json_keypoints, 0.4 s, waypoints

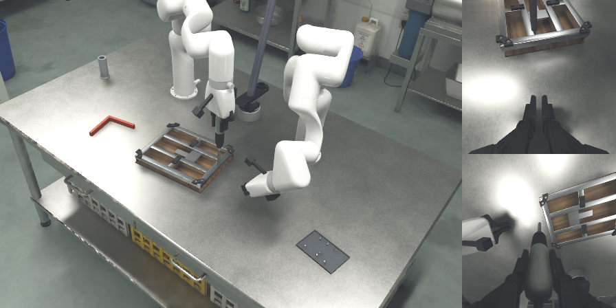R 407 173 1041, 0 1 -100, -16 -99 -1, 31. L 411 312 830, -6 -72 -69, -100 9 0, 9. Camera 1370 960 1989, -60 -46 -66, -63 78 3
{"right": {"points": [406.8, 172.2, 1160.6, 411.0, 197.9, 1040.8, 403.0, 147.8, 1040.5]}, "left": {"points": [418.0, 398.5, 912.7, 396.4, 313.4, 829.6, 425.0, 311.0, 829.7]}}

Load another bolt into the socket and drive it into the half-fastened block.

{"right": {"points": [423.2, 54.6, 1158.0, 428.8, 63.9, 1038.1, 418.1, 47.0, 1037.9]}, "left": {"points": [428.6, 495.1, 954.6, 409.6, 447.4, 845.2, 438.5, 445.2, 845.0]}}
